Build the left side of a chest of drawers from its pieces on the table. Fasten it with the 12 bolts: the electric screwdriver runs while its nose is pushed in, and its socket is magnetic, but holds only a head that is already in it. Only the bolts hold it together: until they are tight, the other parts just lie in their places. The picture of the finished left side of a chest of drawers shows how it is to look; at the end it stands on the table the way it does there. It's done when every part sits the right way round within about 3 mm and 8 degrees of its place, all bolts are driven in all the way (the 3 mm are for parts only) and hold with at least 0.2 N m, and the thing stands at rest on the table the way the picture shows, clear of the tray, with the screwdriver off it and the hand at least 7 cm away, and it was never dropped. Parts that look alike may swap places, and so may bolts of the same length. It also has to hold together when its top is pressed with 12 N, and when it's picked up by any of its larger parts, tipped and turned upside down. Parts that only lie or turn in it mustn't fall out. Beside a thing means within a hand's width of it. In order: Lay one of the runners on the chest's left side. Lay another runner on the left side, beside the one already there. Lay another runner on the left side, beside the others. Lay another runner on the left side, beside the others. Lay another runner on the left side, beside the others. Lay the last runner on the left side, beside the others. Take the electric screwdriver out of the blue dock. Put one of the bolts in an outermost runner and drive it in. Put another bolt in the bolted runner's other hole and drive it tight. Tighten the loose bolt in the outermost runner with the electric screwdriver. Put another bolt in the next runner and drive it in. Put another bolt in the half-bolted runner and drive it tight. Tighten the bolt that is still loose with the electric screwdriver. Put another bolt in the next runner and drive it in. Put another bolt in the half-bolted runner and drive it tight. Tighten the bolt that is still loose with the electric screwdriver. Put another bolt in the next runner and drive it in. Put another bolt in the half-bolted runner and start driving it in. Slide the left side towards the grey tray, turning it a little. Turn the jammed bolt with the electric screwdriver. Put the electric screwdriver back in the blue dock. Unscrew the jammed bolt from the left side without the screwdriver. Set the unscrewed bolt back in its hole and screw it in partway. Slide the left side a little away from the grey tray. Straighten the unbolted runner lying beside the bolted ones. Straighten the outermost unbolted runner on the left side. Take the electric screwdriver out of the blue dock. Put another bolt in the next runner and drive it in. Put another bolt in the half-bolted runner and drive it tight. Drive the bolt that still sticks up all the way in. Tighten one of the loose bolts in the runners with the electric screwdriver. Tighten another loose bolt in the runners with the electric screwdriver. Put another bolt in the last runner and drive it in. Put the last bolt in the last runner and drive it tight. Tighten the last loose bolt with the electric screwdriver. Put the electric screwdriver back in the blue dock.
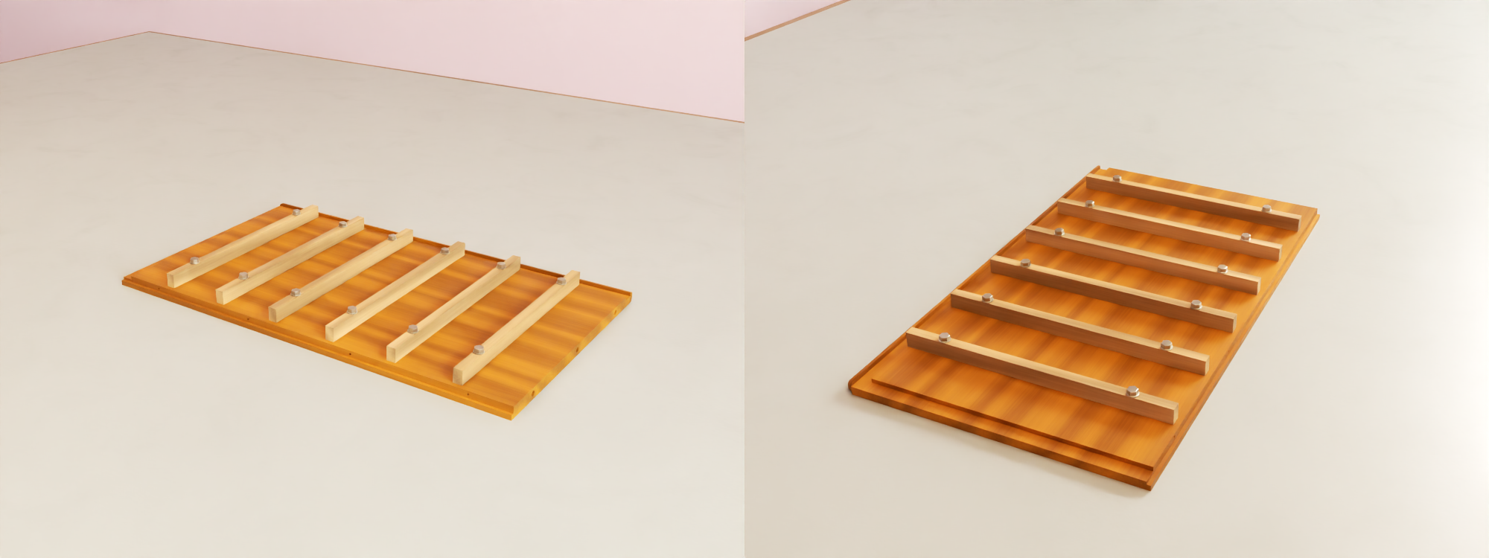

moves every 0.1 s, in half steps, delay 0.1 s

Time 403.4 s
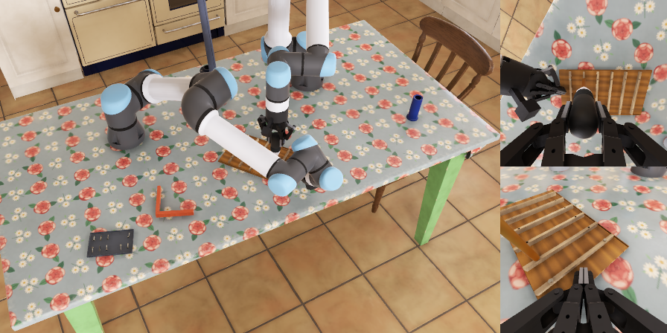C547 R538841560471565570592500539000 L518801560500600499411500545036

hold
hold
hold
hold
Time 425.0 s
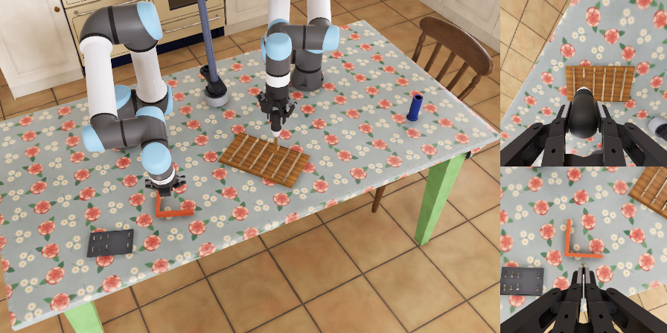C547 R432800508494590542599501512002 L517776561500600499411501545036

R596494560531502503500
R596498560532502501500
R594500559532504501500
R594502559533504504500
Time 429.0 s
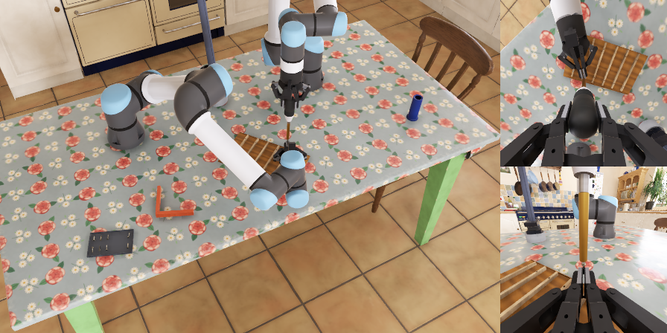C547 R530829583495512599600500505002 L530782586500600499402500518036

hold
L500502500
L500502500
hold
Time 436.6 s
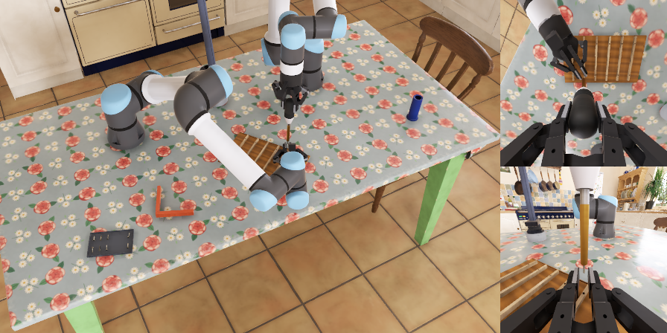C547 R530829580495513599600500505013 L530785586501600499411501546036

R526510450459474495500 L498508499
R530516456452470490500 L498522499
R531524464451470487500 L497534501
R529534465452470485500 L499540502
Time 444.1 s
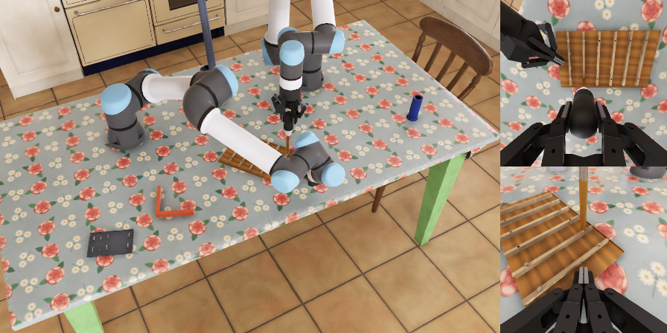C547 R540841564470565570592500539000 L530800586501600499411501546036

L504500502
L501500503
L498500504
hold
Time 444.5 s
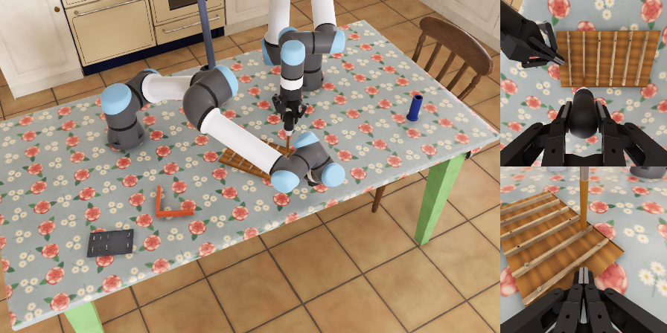C547 R540841564470565570592500539000 L531800586500600498411501546036

L497500501
hold
L498500499
L499500497
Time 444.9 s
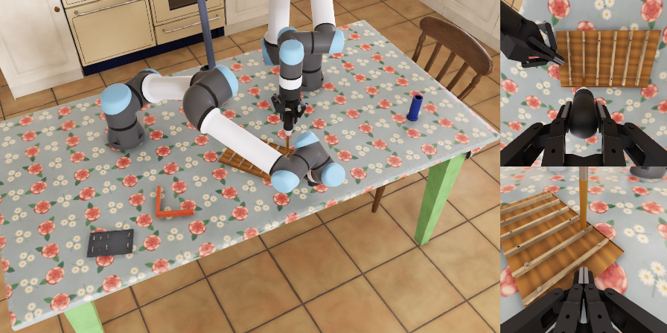C547 R540841564470565570592500539000 L530800587501600498411502546036

L500500496
L502500496
L503500499
L502500501
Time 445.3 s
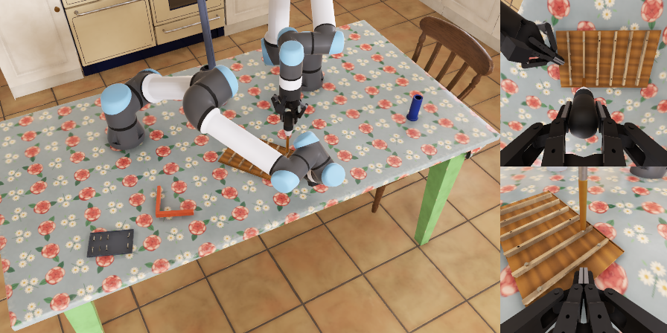C547 R540841564470565570592500539000 L530800586501600499411501546036

L501500503
hold
hold
hold
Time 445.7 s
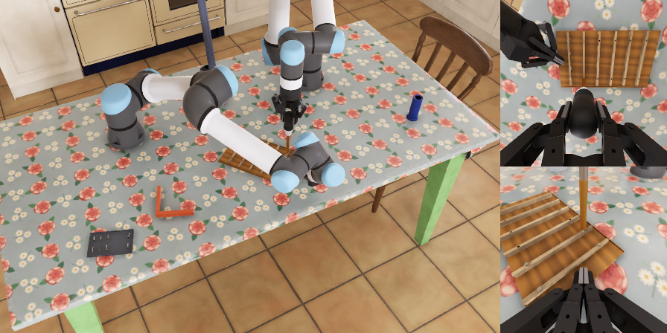C547 R540841564470565570592500539000 L530800586500600498411501546036

L500500500
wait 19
L500502500
L500504500
L500508500
hold
L500506500
L500506500
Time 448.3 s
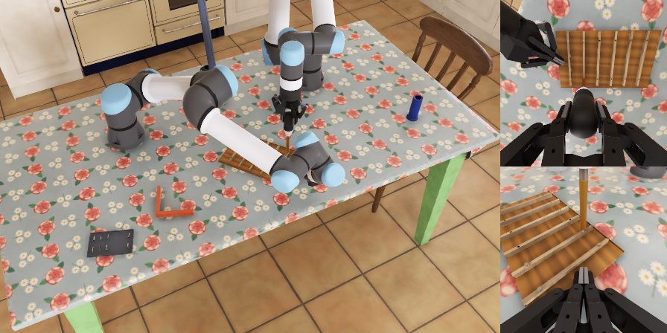C547 R540841564470565570592500539000 L530800586500600499411501546036

L500508500
L500508500
L500508500
hold
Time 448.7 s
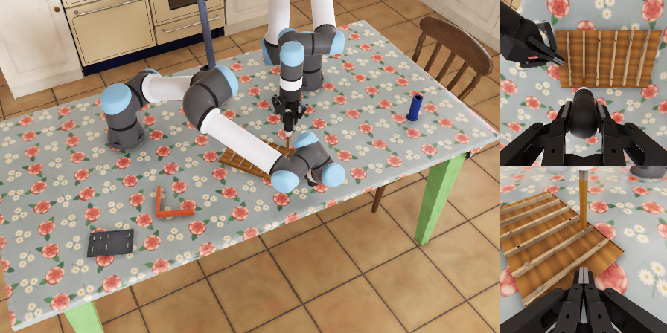C547 R540841564470565570592500539000 L530801586501600499411501546036

L500508500
hold
L500508500
hold
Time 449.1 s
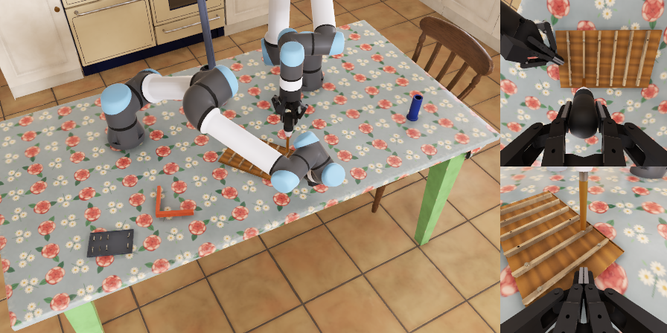C547 R540841564470565570592500539000 L530801586501600499411501546036

L500508500
hold
L500510500
hold
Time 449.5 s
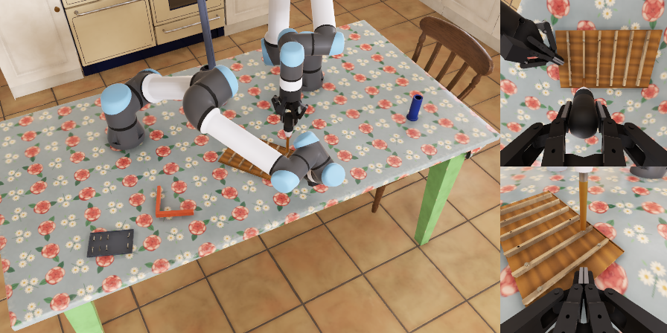C547 R540841564470565570592500539000 L530801586501600499411501546036

L499508502
hold
L500508500
hold
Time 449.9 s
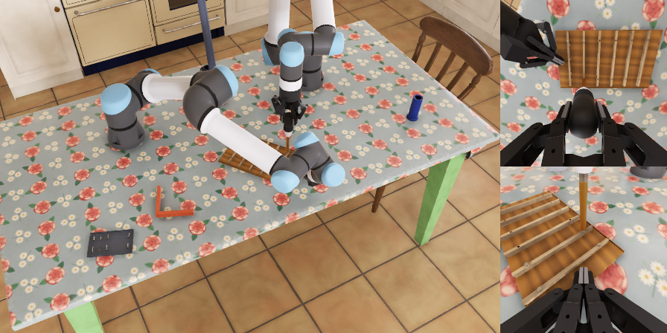C547 R540841564470565570592500539000 L530801586501600498411501546036

L500508500
hold
L500510500
hold
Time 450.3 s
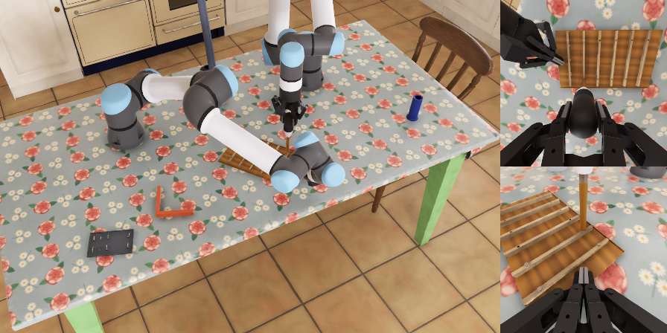C547 R540841564470565570592500539000 L530801586501600499411501546036

hold
L499508502
hold
L500508500
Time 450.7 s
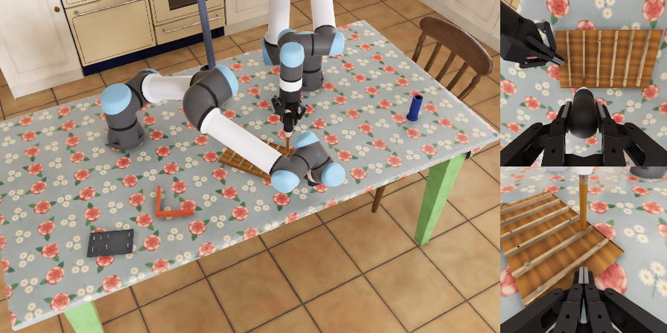C547 R540841564470565570592500539000 L530802586501600498411501546036

hold
hold
L500510500
hold
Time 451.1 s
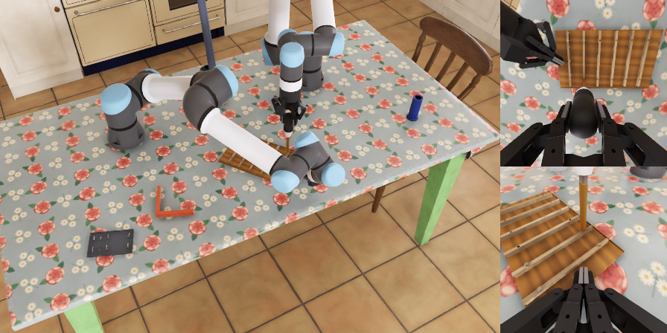C547 R540841564470565570592500539000 L530802586501600499411501546036

hold
L499508502
hold
L500508500
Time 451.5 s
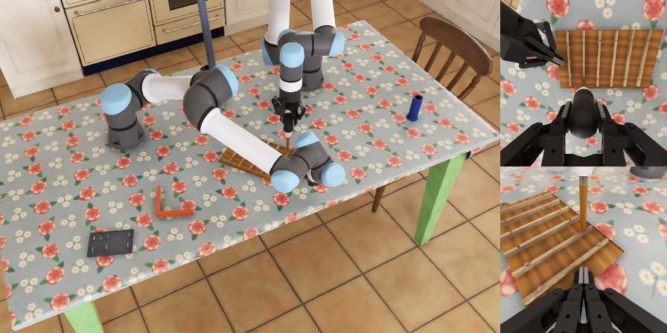C547 R540841564470565570592500539000 L530802586501600498411501546036

hold
hold
L500510500
hold
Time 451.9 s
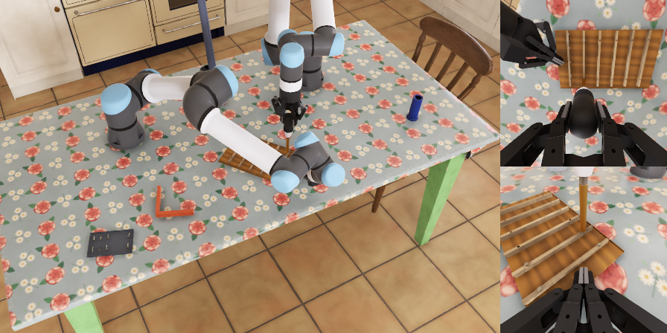C547 R540841564470565570592500539000 L530802586501600499411501546036

hold
L499508502
hold
hold
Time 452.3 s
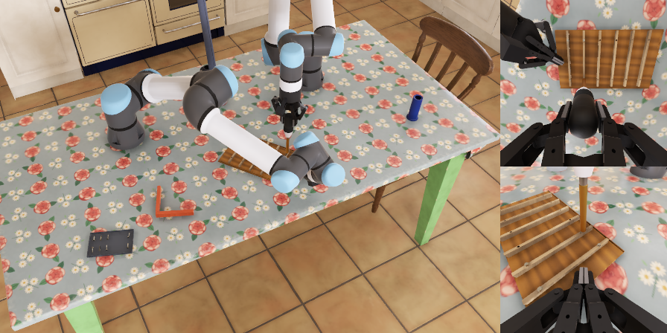C547 R540841564470565570592500539000 L530802586501600498411501546036

L500508500
L500510500
hold
hold
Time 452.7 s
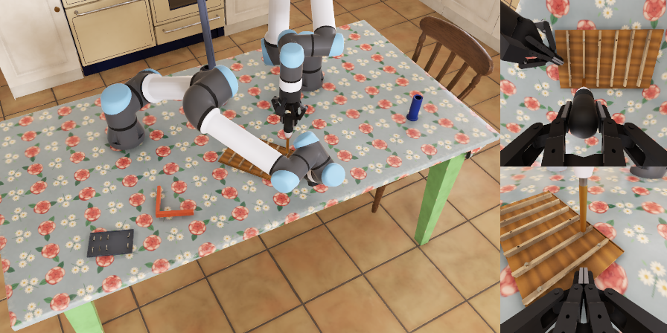C547 R540841564470565570592500539000 L530802586501600499411501546036

hold
hold
hold
hold
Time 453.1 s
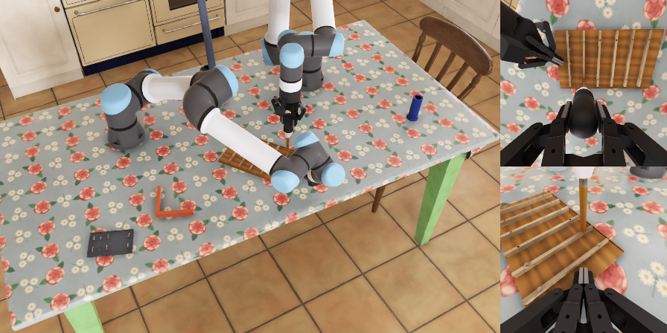C547 R540841564470565570592500539000 L530802586501600499411501546036

hold
hold
L500510500
hold
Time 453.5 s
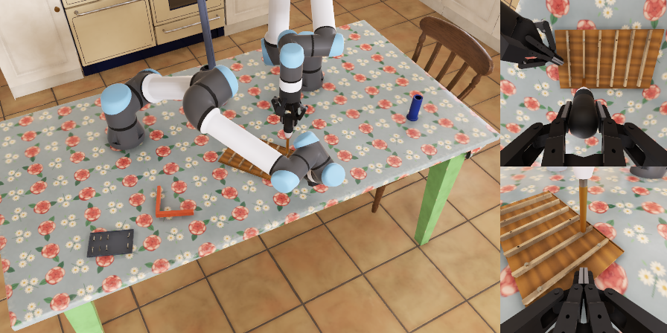C547 R540841564470565570592500539000 L530802586501600499411501546036

hold
hold
hold
L499508502500500500500
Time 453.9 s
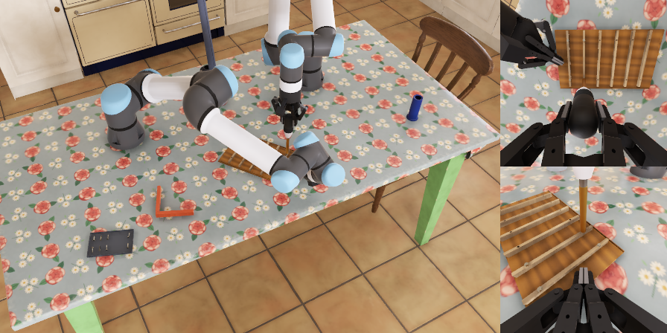C547 R540841564470565570592500539000 L530803586501600499411501546036

hold
hold
L500510500
hold
hold
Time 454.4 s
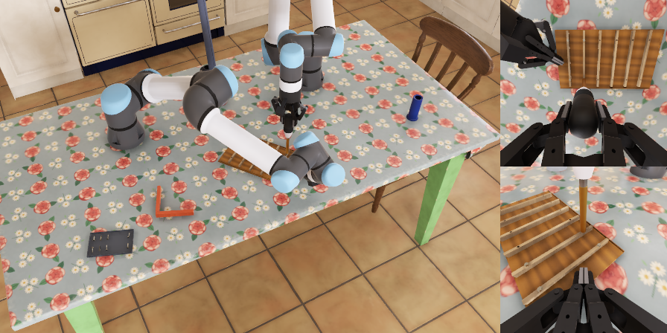C547 R540841564470565570592500539000 L530803586501600499411501546036

hold
hold
hold
hold
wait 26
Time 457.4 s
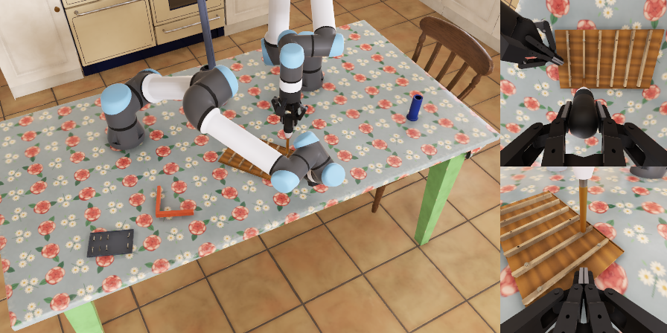C547 R540841564470565570592500539000 L530803586501600499411501546036

hold
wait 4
L499506502
L501500503
L500490500
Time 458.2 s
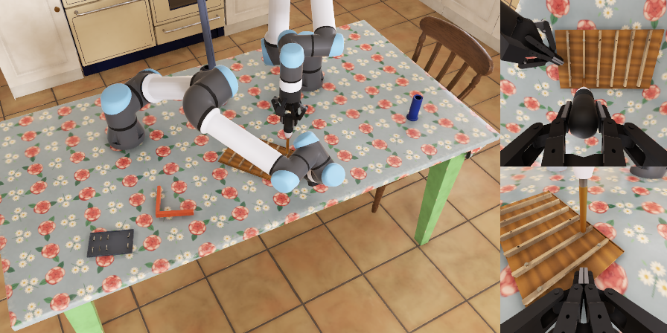C547 R540841564470565570592500539000 L530802586501600499411501546036

L500474500
L496462494
L485460474
L475470452
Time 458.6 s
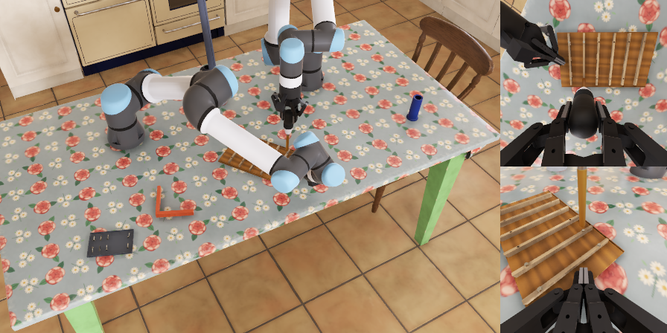C547 R540841564470565570592500539000 L530796585501600498411501546036

R500506500 L468486438
L465496430
L466500428
L466500433
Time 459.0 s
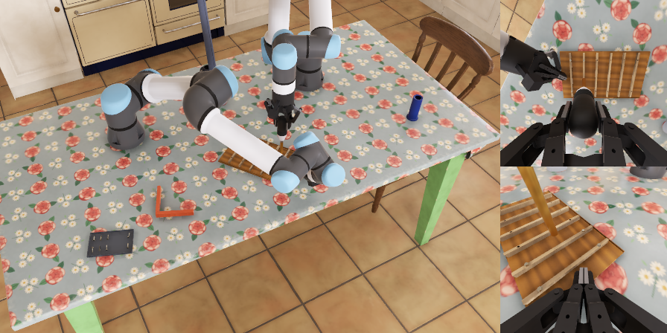C547 R540841564470565570592500539000 L523794571501600499411501546036

L471506446
L481514463
L490518483
L496514494
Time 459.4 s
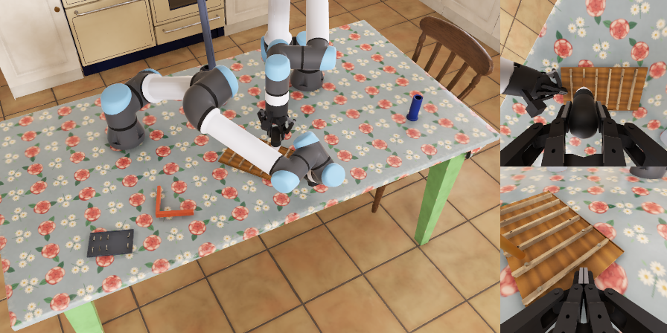C547 R540841564470565570592500539000 L517796561501600499411501546036

hold
hold
hold
hold
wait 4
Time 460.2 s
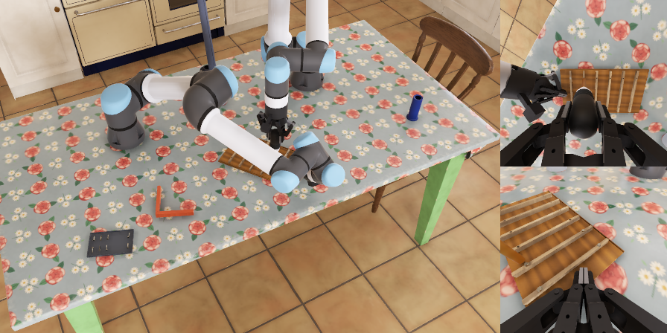C547 R540841564470565570592500539000 L517798561501600499411501546036

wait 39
L500500500
L502504501
L503508499
L501510498
L500512500
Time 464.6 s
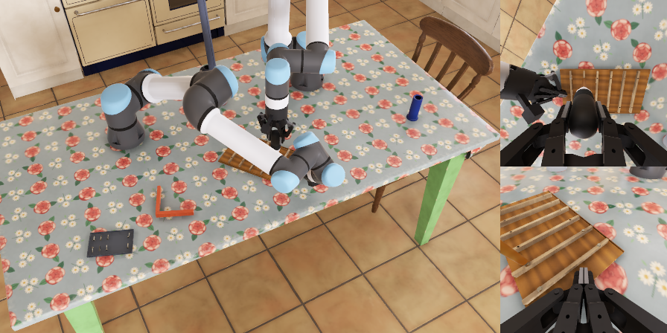C547 R540841564470565570592500539000 L517799561501600499411501546036

L500512500
L500510500
L500512500
hold
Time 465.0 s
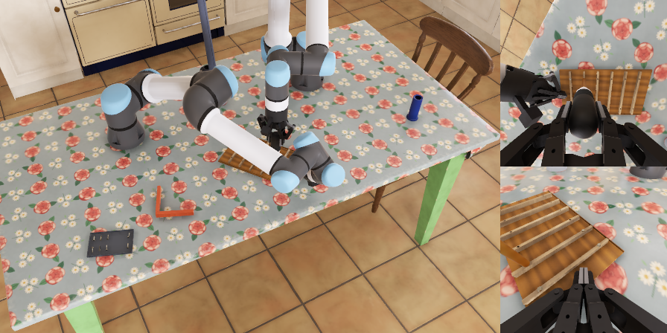C547 R540841564470565570592500539000 L517801561501600499411501546036

hold
L500506500
L500508500
L500510500
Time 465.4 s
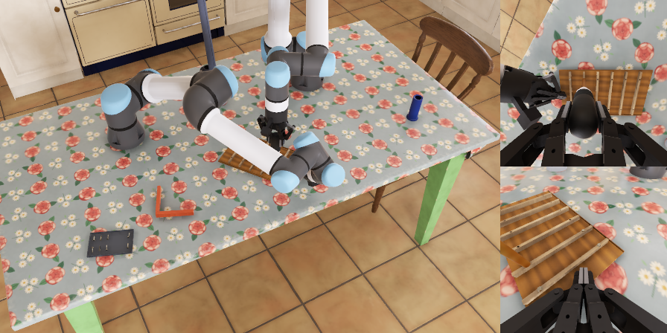C547 R540841564470565570592500539000 L517802561500600499411501546036

hold
hold
L500508500
L500510500
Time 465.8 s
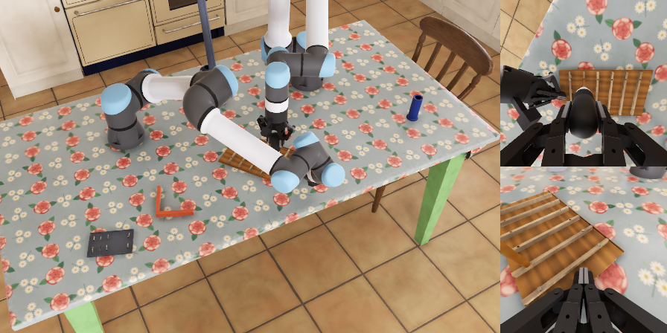C547 R540841564470565570592500539000 L517802561500600499411501546036

hold
hold
L500510500
hold
